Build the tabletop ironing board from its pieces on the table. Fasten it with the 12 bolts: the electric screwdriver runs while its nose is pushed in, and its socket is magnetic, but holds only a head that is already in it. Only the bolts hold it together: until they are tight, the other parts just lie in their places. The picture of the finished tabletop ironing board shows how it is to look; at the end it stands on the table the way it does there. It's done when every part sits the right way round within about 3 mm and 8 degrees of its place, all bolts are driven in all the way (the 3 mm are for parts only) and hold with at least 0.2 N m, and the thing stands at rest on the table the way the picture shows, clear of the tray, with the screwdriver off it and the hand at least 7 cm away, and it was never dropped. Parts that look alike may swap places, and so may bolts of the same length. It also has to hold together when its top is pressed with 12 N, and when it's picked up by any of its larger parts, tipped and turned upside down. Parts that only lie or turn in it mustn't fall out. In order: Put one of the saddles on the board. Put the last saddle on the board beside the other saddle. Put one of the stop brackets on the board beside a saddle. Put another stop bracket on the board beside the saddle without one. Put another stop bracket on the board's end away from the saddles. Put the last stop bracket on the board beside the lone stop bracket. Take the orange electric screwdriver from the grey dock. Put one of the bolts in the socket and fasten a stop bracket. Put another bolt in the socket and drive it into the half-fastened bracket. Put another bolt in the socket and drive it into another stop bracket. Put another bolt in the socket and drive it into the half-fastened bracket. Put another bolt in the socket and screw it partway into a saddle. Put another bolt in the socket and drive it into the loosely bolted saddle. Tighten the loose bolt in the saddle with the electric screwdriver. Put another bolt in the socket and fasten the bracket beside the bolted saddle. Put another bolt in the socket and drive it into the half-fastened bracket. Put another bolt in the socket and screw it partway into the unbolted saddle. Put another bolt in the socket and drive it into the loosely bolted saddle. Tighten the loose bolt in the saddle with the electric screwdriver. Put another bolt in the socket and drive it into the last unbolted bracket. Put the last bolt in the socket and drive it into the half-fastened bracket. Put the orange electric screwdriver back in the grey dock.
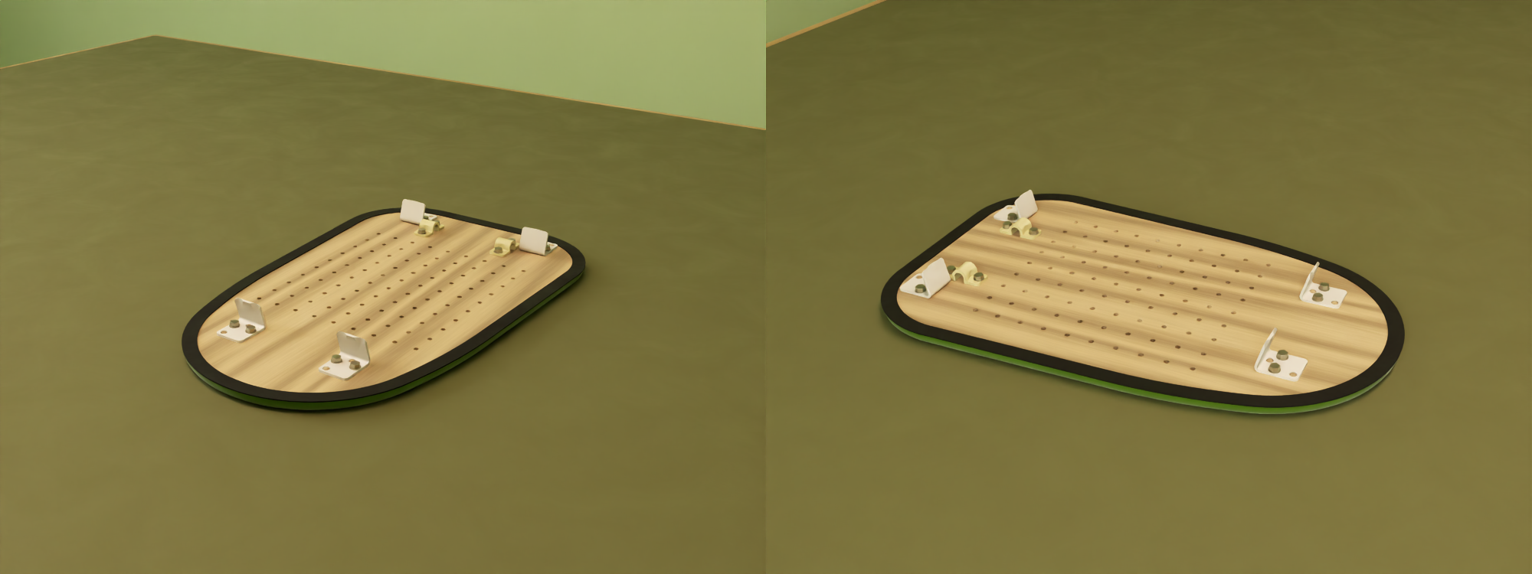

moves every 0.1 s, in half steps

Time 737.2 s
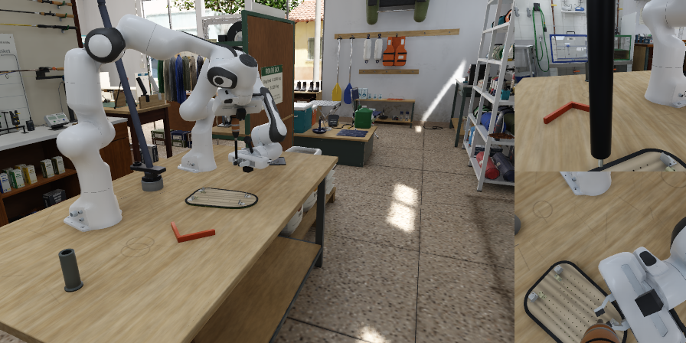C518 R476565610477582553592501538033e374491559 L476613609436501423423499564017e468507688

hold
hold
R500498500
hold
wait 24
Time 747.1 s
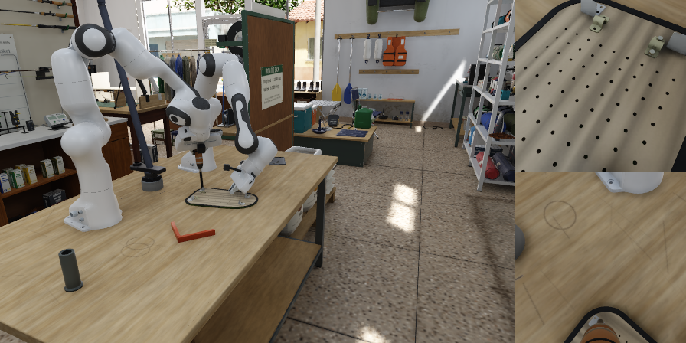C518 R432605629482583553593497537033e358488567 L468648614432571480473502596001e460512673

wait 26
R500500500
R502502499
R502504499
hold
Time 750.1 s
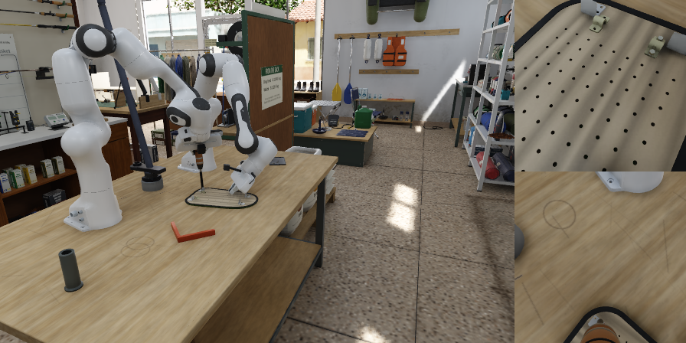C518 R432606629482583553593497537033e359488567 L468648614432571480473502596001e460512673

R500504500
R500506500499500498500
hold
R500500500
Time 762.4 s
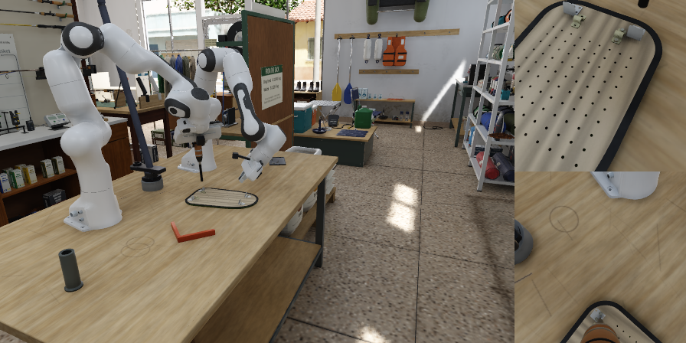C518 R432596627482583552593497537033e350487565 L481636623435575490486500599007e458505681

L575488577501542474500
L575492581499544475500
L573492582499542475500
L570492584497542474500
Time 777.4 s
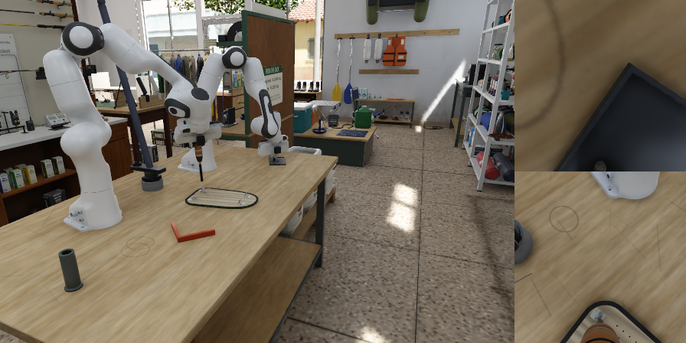C518 R432596627482583552593497537033e350487565 L523651745501600500584500554002e473504723

L500506500
hold
hold
hold
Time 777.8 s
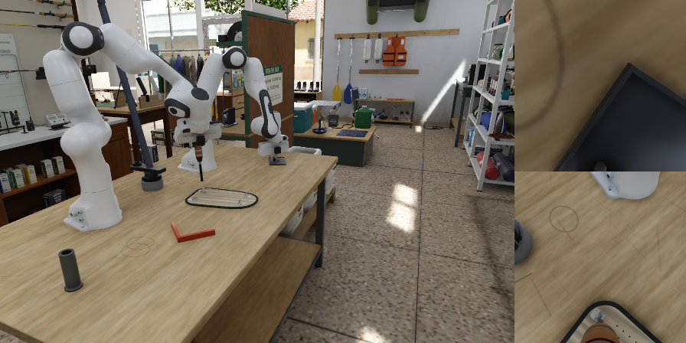C518 R432596627482583552593497537033e350487565 L523651745500600500584500554002e473504723

hold
hold
hold
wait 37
R500496500 L498502501
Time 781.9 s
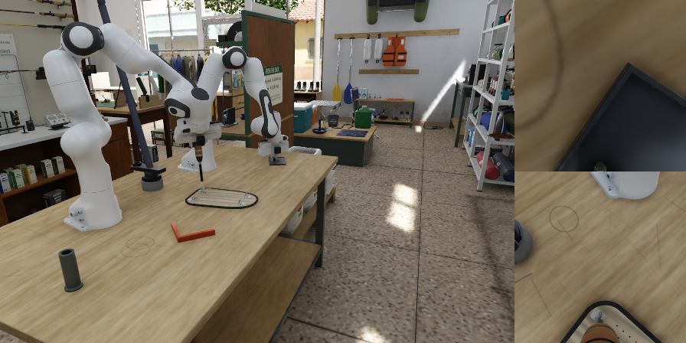C518 R432596627482583552593497537033e350487565 L523651745501600500584499554002e473504723

R502480499 L499484498
R505460497 L500460496
R527444487 L514438476503496501500
R553438476501500502500 L524436454504492502500
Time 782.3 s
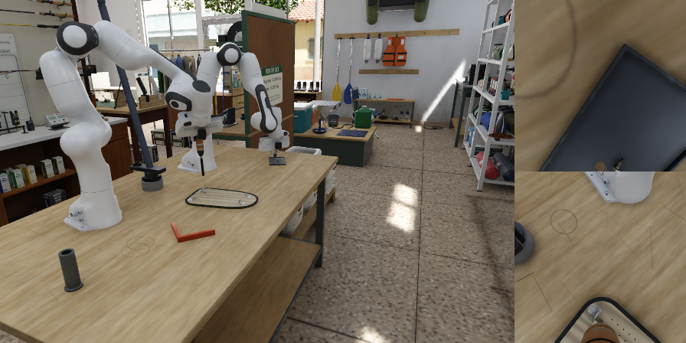C518 R436587625483584552593497536033e346487565 L524642741500600501583499556002e466499720

R573438467502500503500 L537446428505490504500
R581444465502498503500 L543462415508488507500
R586448462501498502500 L543470403509486508500
R586450462501498502500 L537472400511484507500
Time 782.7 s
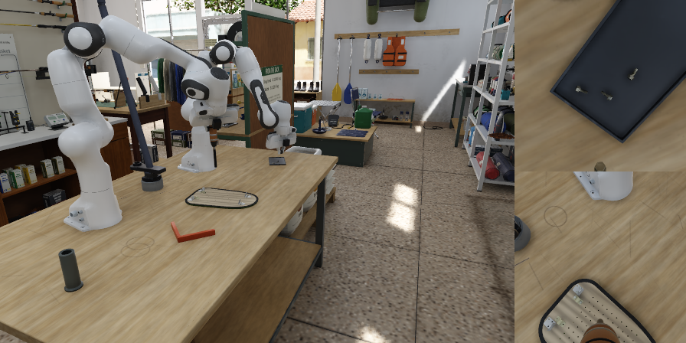C518 R453575618480583552592499538033e355487563 L533633723495600506577500564002e460496712

R586450464501500502500 L531472397512482509500
R585454463501500502500 L523474396511480512500
R576462468 L517474398512478514500
R563470473501500502500 L510472397513476515500
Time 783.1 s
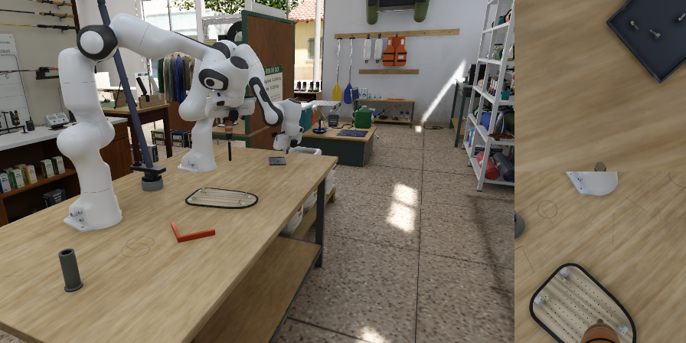C518 R470567610478582552592500539033e368489560 L537628701485598514566499576002e459497704

R545478481 L501474393513472518500
R531482486 L494478393514468520500
R518490494502500499500 L484480392513468523500
L476480394512466525500
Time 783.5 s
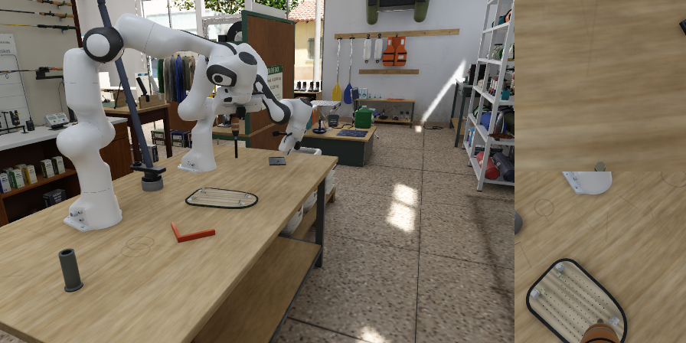C518 R476564608478582553592500539033e373491559 L535623678467593518545499589002e461500695

R500500500 L468480393512464528500e517528453
L461480393510460529500
L453482395507456533500
L448482398505454536500
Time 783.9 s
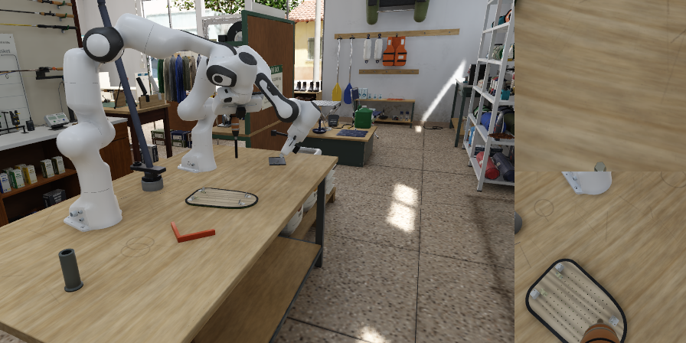C518 R476564608478582553592500539033e373491559 L526619655443582510516499599002e464506687

L442486404501452541500
L437486412498450540500
L434490425494448541500
L429488430489446541500
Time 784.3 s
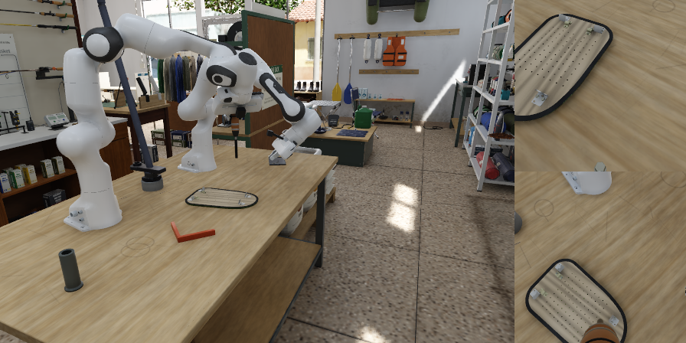C518 R476564608478582553592500539033e373491559 L512616637423562484480499598002e467509684

L428492440486446540500
L426490444484446540500
L423492447480446537500
L423494450478448534500
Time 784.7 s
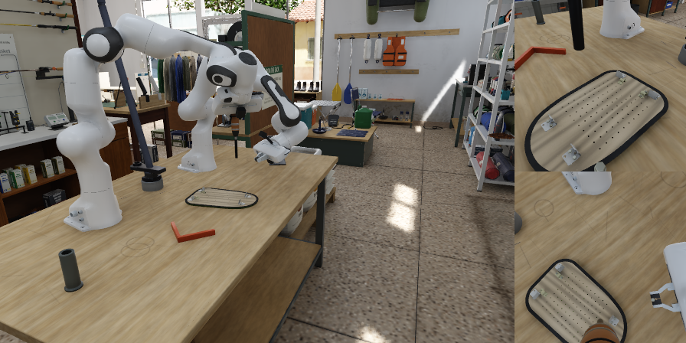C518 R476564608478582553592500539033e373491559 L496614625422535448445499583002e466507687

L425494451477452527500
L432492450478456522500e475484501
L440494452484468516500
L450500457491480508500
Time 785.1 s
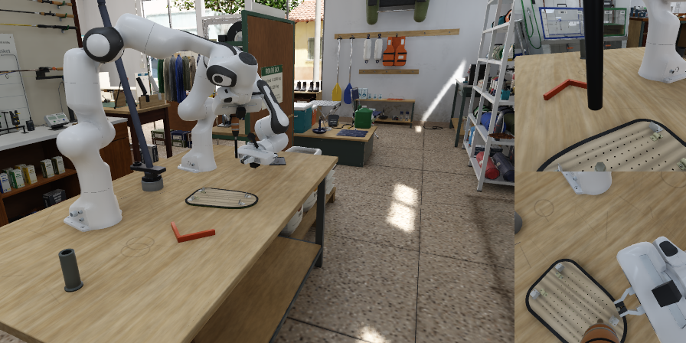C518 R476564608478582553592500539033e373491559 L481613614435516426425499566002e461504687

L466502464495490503500
L475502473
L487502485
hold
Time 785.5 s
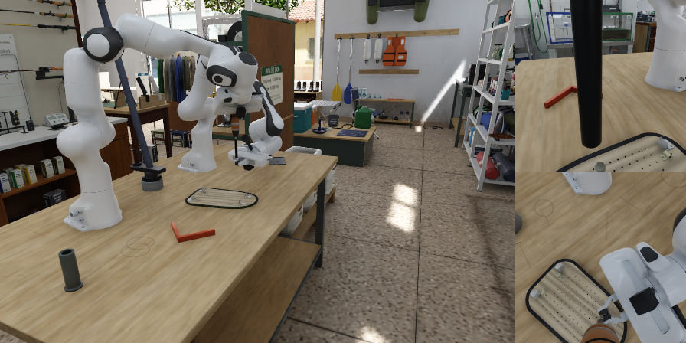C518 R476564608478582553592500539033e373491559 L477613609437514424423500564002e459503686

L501500502
hold
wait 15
R500502504
R501508509
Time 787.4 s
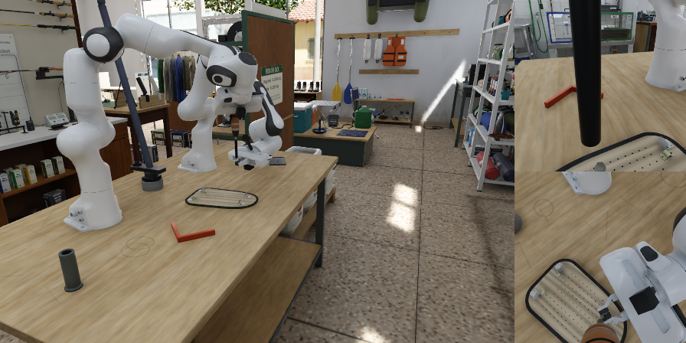C518 R476564608478582553592500539033e373491559 L477613609437514424423500564002e459503686

R500512512
R501510509
R500508504
R498508501
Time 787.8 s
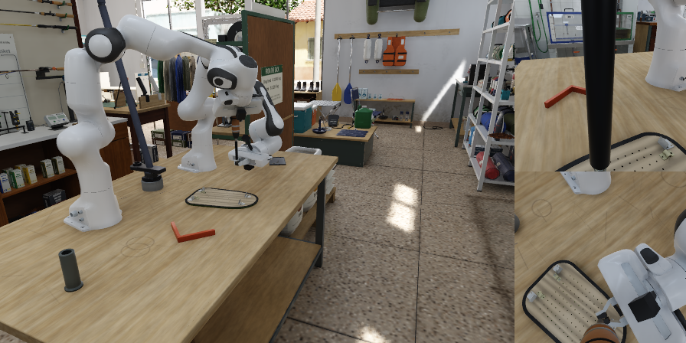C518 R476566610478582553592500539033e374491559 L477613609437514424423500564002e459503686

R500506500
R500504500
R500504500
R500506500
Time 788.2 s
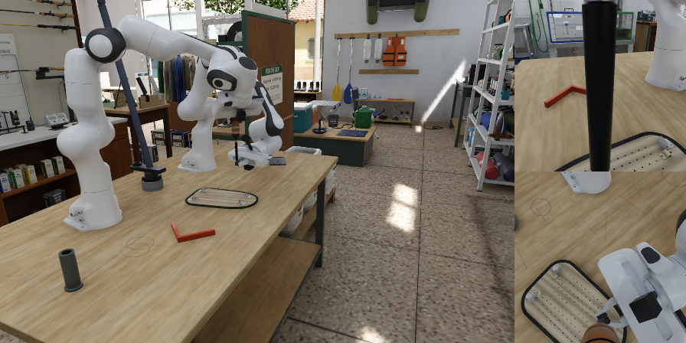C518 R476568610478582553592500539033e375491559 L477613609437515424423500564002e459503686

hold
hold
R497506499
R497508499
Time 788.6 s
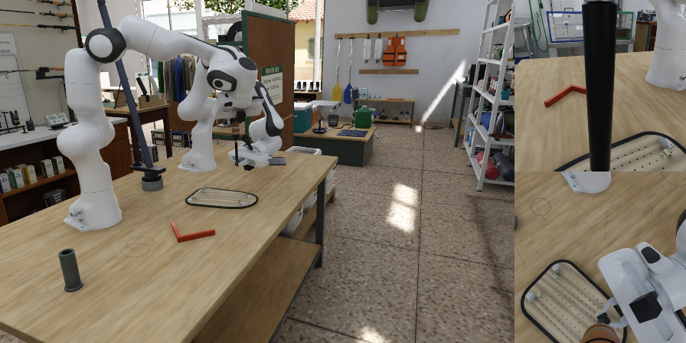C518 R476568610478582553592500539033e375492559 L477613609437515424423500564002e459503686

R497510499
R499512498
R499512498 L500496500494500506500
L499496498487500510500
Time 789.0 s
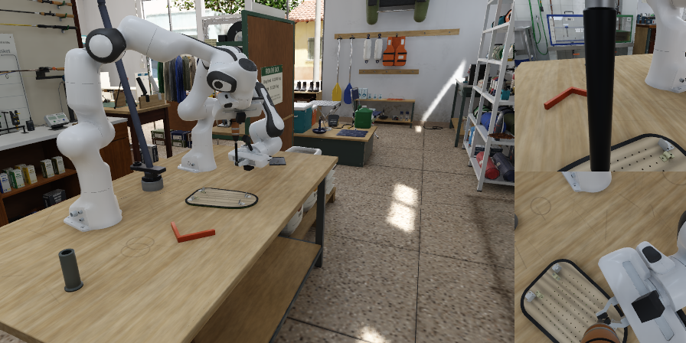C518 R476569610478582553592500539033e375492559 L477613609437513424423500564002e460504686

L499496498485500513500
L499494498486500512500
R501502502 L500496500491498508500
R501496502
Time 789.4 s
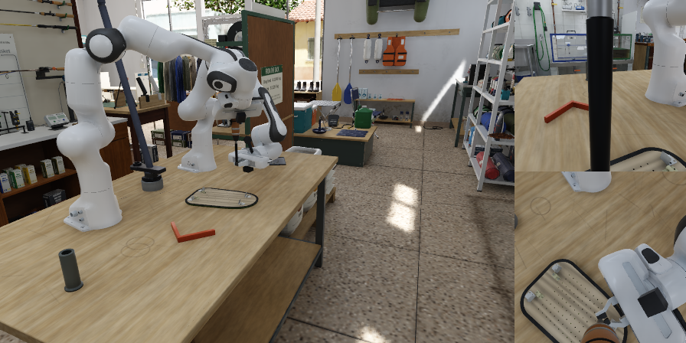C518 R476569610478582553592500539033e375492559 L477613609436501423423500564003e464507684

R500496500 L500498500498500501500
L500498500500500500496
L500500500500500500500
hold
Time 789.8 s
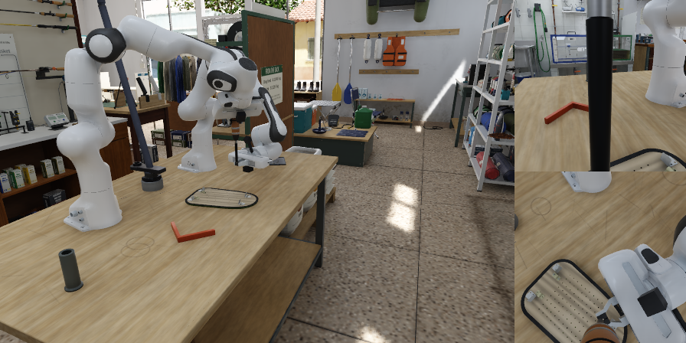C518 R476568610478582553592500539033e375492559 L477613608436501423423500564001e464507684

L500500500500500500509
L500498500500500500490
hold
L500498500500500500509
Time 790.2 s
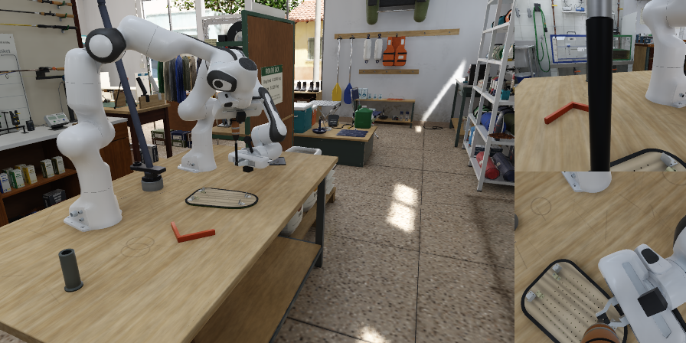C518 R476568610478582553592500539033e375492559 L476613609436501423423500564001e464507684

L500500500500500500509
L500500500500500500490
L500500500500500500509
L500498500
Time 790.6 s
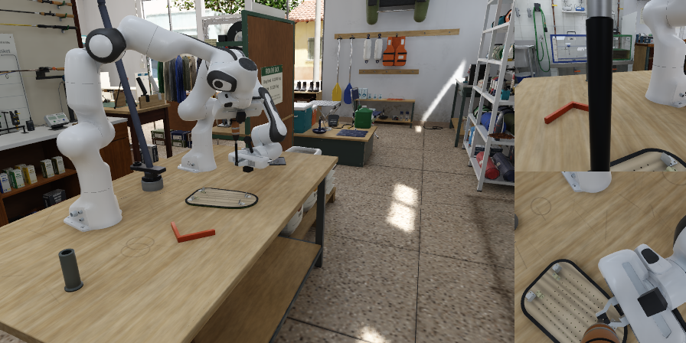C518 R476568610478582553592500539033e375492559 L477613609436501423423500564001e464507684

hold
L500500500500500500516
L500500500
hold
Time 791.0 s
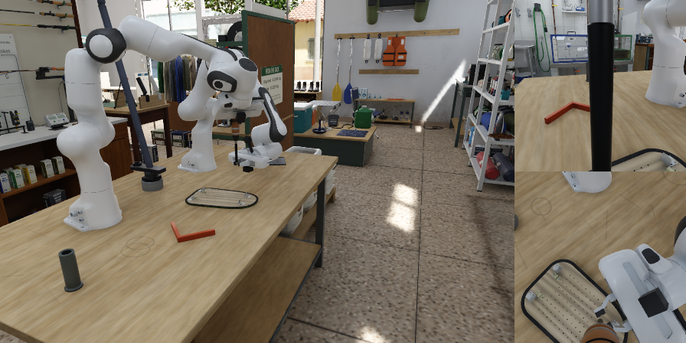C518 R476569610478582553592500539033e375492559 L477613608436501423423500564018e464507684

hold
R500492500
R500484500
R500478500
R502478499
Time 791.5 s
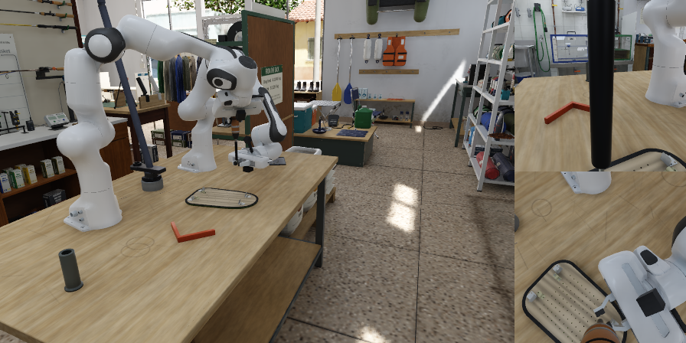C518 R476566610478582553592500539033e374491559 L477613609436501423423500564018e464507684

R502484499
R500492500
hold
R500498500
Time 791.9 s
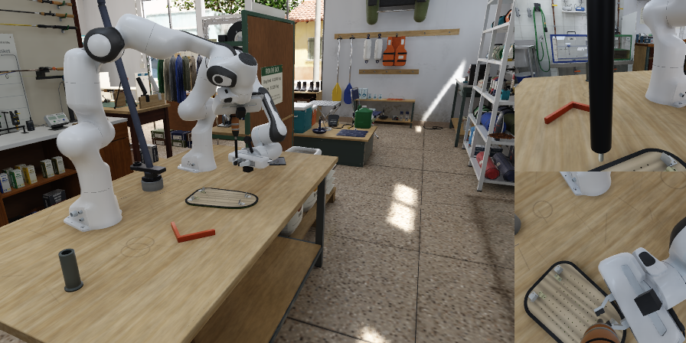C518 R476564610478582553592500539033e374491559 L477613609436501423423500564018e464507684

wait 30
R500496500
R497480502
R490464503 L501502502
R459474505 L506516510
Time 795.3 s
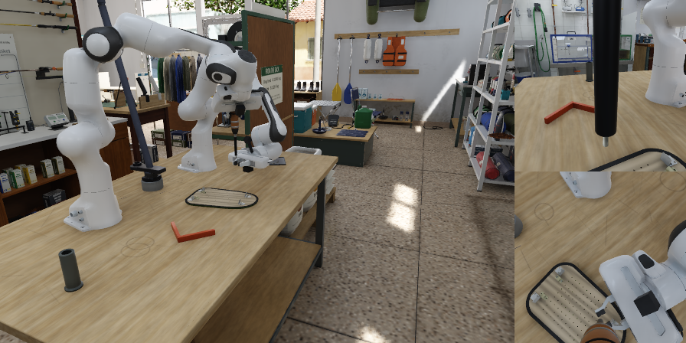C518 R475562610478582553592500539033e372491560 L476613609436501423423500564018e464507684

R424496505 L511532519505500497497
R402512494 L500550512521500484509
R397514478 L480560498538502469500
R400518470 L463562489547502461500
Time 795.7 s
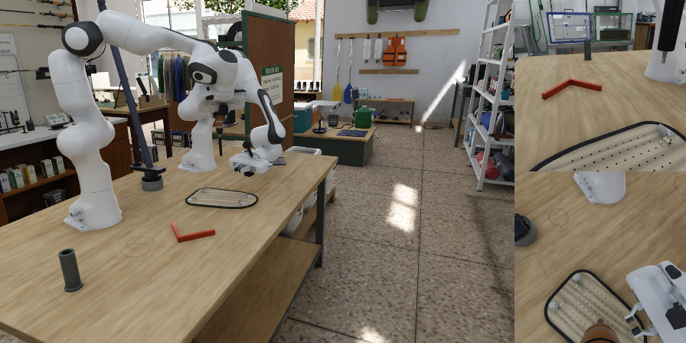C518 R456562609479582553592499538033e354487562 L476623611437518425423499564018e463507682

R403522468498500501500 L462562487549502458500
R414536471e418506515 L462562487548502456497
R428552475 L465562488547500457500
R449568483 L474558492537500467500
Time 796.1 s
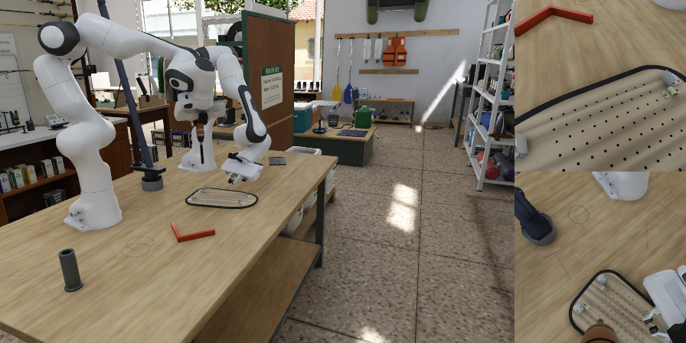C518 R438570603479582553592499538033e336488564 L469636608447559439424500565014e451504678

R467576491 L483552494523500480497
R484582496 L492544498513500490500
R495582496 L495532499504500495497
R499576498 L500520500
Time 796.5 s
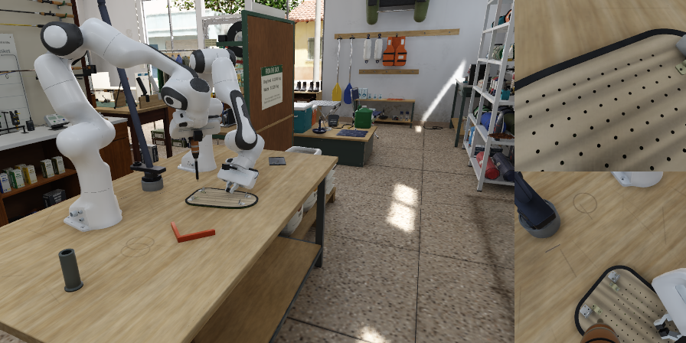C518 R434585602478582553592500538033e340487564 L466644608453570446424499565005e450507673

R500568500499500498500 L500512500500500500497
R500554500 L500506500
R500536500 L500506500
R500518500
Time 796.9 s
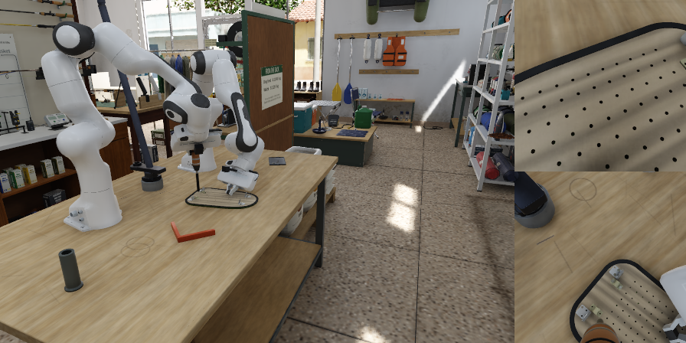C518 R433599602479582553592499538033e348487563 L466647607453570446424500565000e451508672

L500504500
L500504500
L500506500
hold
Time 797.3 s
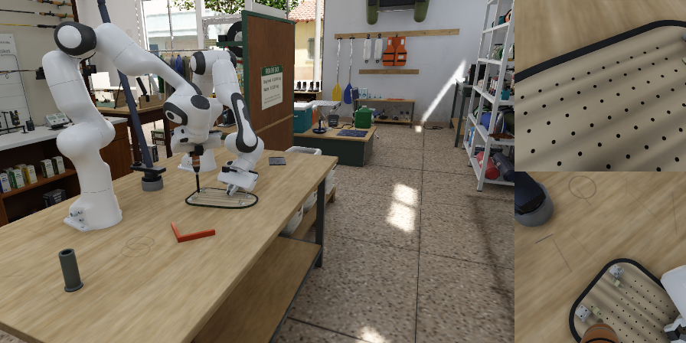C518 R433600602479582553592499538033e349487563 L466647607454570446424500565000e451508671

L498506501
hold
hold
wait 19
R499502505 L498506501
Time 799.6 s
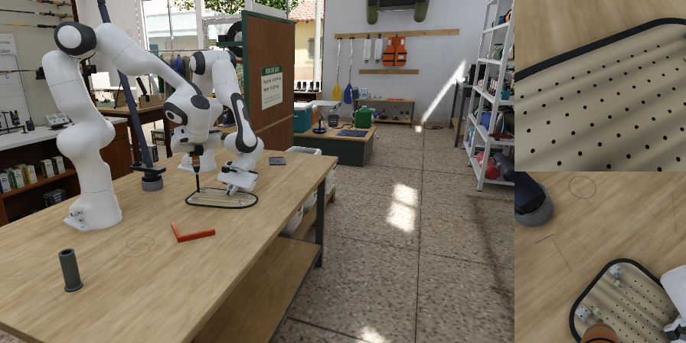C518 R433600602479582553592499538033e349487563 L466648607454570446424501565000e451508671

R496504514 L498508501
R496508514499500503500
R500512507 L498510501
R501514502
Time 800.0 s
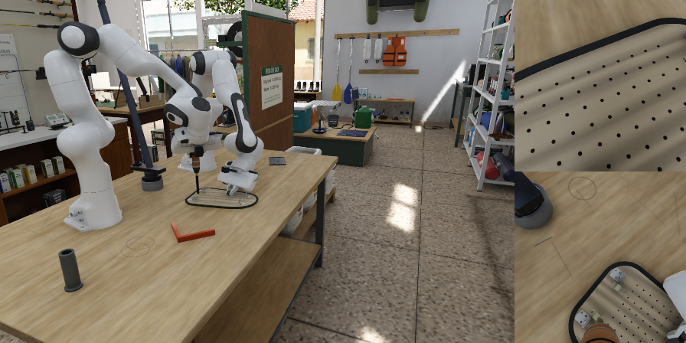C518 R433602604478582553592500538033e351487563 L466648607454570446424501565000e451508671

R500514500
R500512500
R500508500
R500504500
